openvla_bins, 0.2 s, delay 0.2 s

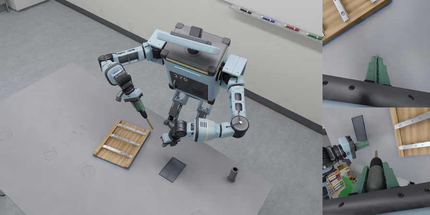R -117 10 1686, 45 79 41, -76 10 64, 31. L 19 218 1742, -40 51 76, 85 -10 52, 2. Base. Camera 2212, 7 -71 -70

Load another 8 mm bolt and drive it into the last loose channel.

130 135 131 128 128 128 0 117 114 133 164 96 106 0 128 128 128
